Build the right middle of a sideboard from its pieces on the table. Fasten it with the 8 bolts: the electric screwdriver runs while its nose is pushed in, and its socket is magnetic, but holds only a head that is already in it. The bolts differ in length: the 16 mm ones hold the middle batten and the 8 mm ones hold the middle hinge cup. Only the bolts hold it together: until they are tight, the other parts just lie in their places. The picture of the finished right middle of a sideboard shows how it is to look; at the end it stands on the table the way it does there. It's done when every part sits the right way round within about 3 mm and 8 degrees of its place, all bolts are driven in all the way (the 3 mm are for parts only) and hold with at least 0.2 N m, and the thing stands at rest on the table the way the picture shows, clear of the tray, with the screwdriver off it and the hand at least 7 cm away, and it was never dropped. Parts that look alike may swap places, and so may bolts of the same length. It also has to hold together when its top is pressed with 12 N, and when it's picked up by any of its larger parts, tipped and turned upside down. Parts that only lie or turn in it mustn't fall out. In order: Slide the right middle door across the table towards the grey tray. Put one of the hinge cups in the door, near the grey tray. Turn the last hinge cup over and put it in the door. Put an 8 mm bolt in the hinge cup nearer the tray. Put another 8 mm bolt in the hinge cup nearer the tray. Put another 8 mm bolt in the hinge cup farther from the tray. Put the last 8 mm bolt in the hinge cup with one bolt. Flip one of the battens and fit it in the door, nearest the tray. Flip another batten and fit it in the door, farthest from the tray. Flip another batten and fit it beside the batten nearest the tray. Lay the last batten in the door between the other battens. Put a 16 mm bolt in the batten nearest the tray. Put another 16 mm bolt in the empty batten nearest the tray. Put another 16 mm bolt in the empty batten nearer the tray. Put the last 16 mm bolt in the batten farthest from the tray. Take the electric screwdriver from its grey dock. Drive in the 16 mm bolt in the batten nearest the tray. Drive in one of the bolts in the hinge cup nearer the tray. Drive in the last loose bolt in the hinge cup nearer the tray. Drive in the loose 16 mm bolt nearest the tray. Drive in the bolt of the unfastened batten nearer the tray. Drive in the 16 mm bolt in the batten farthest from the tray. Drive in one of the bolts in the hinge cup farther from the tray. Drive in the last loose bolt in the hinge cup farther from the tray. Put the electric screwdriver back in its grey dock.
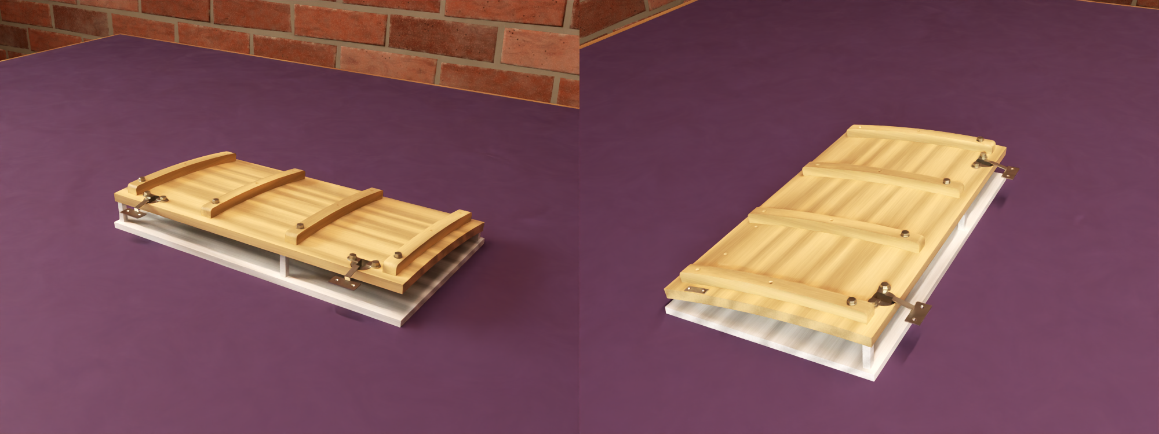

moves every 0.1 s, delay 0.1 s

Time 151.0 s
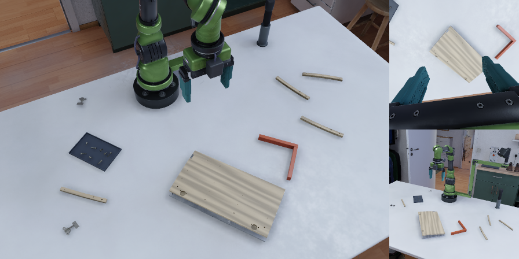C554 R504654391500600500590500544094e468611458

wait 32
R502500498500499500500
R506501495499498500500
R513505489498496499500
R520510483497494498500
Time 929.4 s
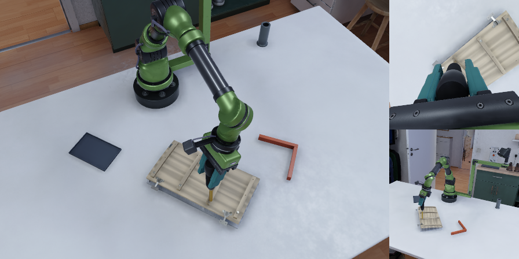C554 R505696354476596485447501585039e482625429

R498506502
hold
R497507502
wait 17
R498506502
hold
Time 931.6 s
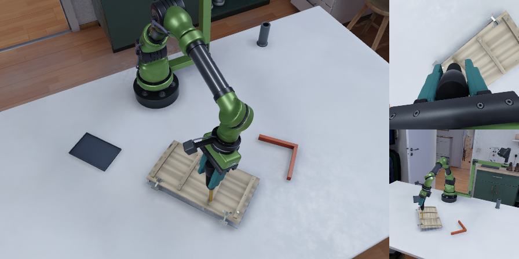C554 R505696353476596485448500585039e482625429

R497507502
hold
hold
hold
hold
hold
hold
hold
hold
hold
hold
hold
hold
hold
hold
hold
hold
hold
R498506502
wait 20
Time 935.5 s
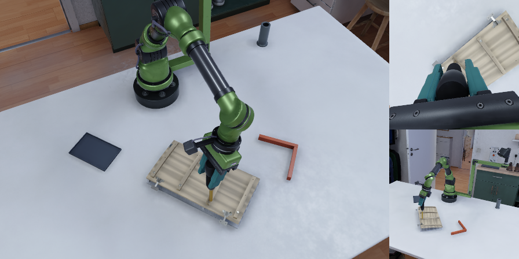C554 R505696353476596485448500585039e482625429

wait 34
R498505502
R498504501
R499502500
R499502500
R500502500
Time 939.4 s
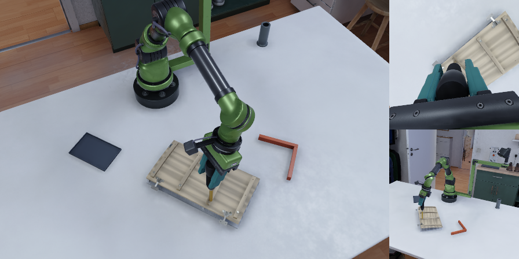C554 R505696353475596486448499585039e482626428

hold
R499502500
hold
hold
hold
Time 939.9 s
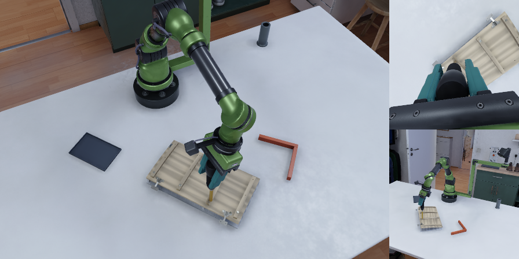C554 R506695353475596486448498585039e483626428

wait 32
R499501501
hold
R499501501
R499500501
R499499501
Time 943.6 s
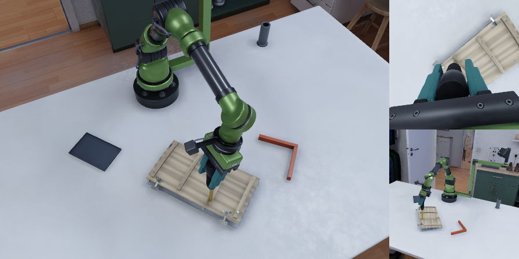C554 R506695353475596486448499585039e483626428

hold
hold
hold
hold
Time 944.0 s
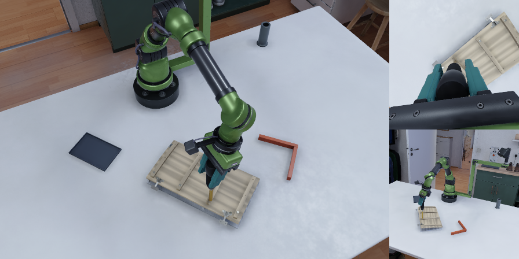C554 R505695353475596486448498585039e483626428

hold
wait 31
R499499500
hold
R499498500
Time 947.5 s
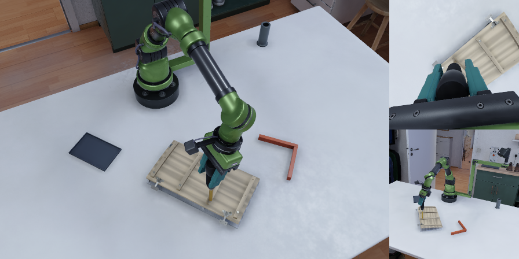C554 R505695353475596486448498585039e483626428

R500498501
R500497500
R500497500
hold
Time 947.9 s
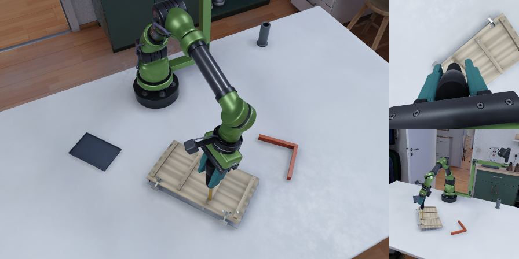C554 R505694353474596487448498585039e483626428

R501498500
hold
R500499500
hold
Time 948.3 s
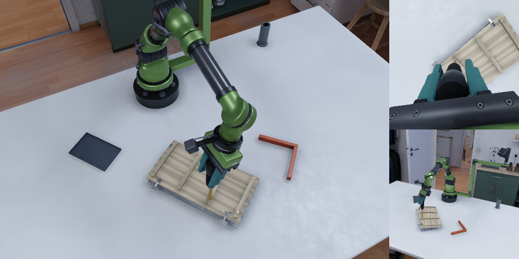C554 R505694353474596487448498585039e483626428

hold
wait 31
R500498500
R501496501
R503494504
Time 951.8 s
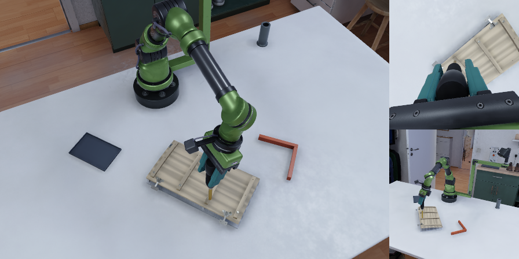C554 R505693353474596487448498585039e483626428

R506493509
R510494515
R513497519
R515499522
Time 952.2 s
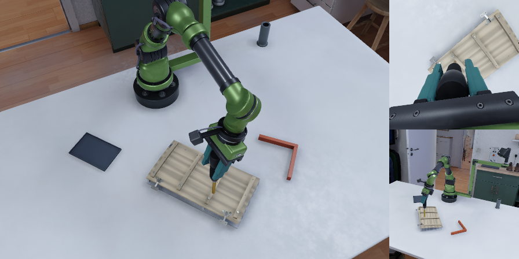C554 R509691359474596487448498585039e483623432

R516500523501499500500
R514500519
R509499514
R505499507
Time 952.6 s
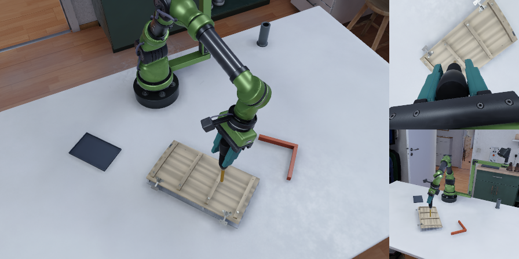C554 R515691368474596487447497585039e484621436

R502499502
hold
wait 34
R500498500
R499496499
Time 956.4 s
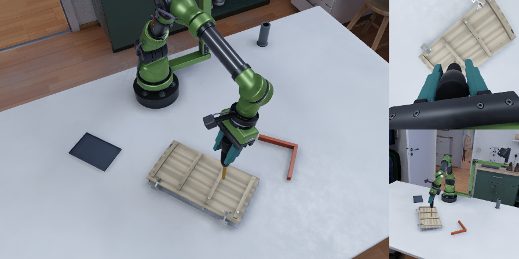C554 R516691368474596487447497585039e484621436

R495495494
R490495489500501501500
R485498485
R483502482
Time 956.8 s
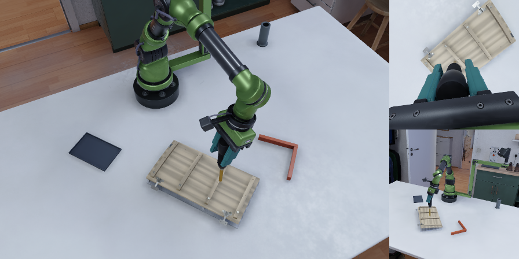C554 R511690364473596488448496585039e483622434

R485506482
R487509485
R492508490
R496505495
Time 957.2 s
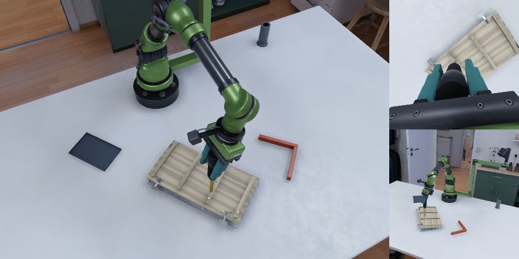C554 R506693357473596488448496585039e482624430

R499501498
hold
R500499500
hold
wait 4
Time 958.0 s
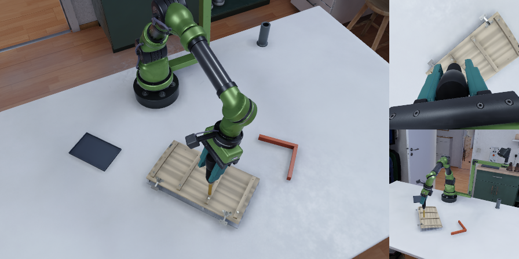C554 R505694357473596487448497585039e482624430

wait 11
R500500500
R500502500
R501503500
R501504499
R501504500
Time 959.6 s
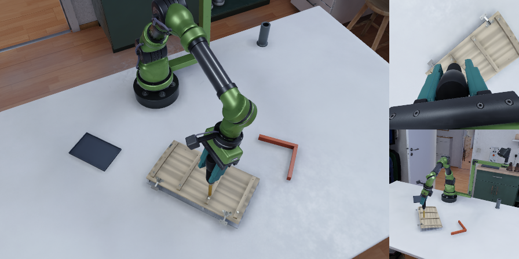C554 R506695357473596487448497585039e483625430

R500503500
R500502500
hold
hold
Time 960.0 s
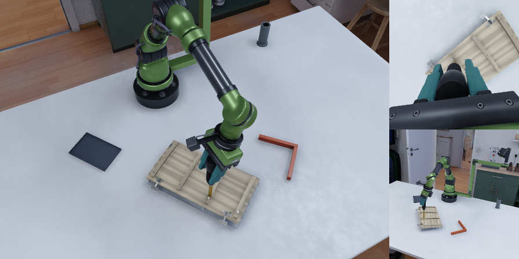C554 R506696357473596487448497585039e483625430

hold
hold
hold
hold
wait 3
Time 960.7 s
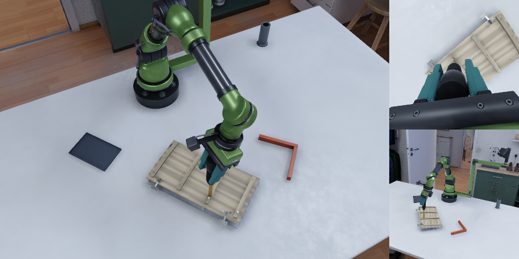C554 R506696357473596487448497585039e483625430

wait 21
R500500500
R500497499
R499494499
R499491497
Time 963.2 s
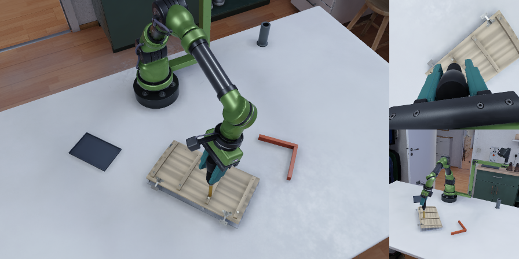C554 R506695357473596488448496585039e483625429

R498491495
R497495494
R498498495
R499499496
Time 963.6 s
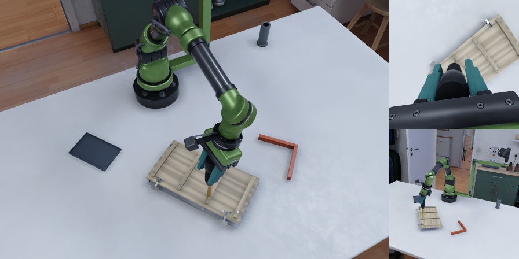C554 R505693354473596488448496585039e483625428

R499500498
hold
hold
hold
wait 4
